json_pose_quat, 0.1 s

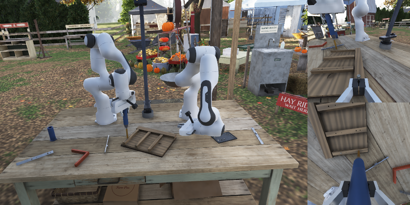R 412 -133 231, 0 0 -100, 82 -58 0, 32. L 421 227 119, -50 -86 -11, -86 51 -3, 2. Camera 1645 69 798, -93 -1 -38, 1 100 -5
{"right": {"position": [0.412, -0.133, 0.231], "rotation": [0.002, 0.888, 0.460, -0.001], "gripper": 0.032}, "left": {"position": [0.421, 0.227, 0.119], "rotation": [0.573, 0.362, -0.652, 0.340], "gripper": 0.002}}

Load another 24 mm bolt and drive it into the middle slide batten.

{"right": {"position": [0.411, -0.134, 0.228], "rotation": [0.000, 0.888, 0.460, 0.001], "gripper": 0.000}, "left": {"position": [0.422, 0.203, 0.123], "rotation": [0.593, 0.364, -0.630, 0.344], "gripper": 0.000}}
